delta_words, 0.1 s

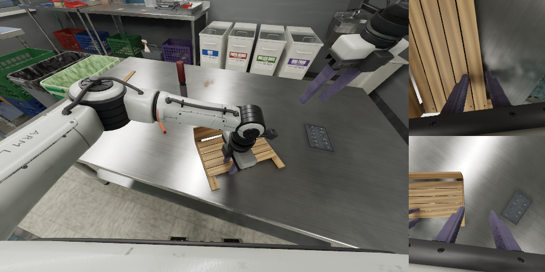R 341 251 359, -3 98 20, 99 0 15, 56. L 96 478 242, -3 100 8, 31 9 -95, 39. Base. Head 2 51. Camera 507, 0 78 63, 100 0 0

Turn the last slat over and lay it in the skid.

L right 0 open 6 B500500500 E499500
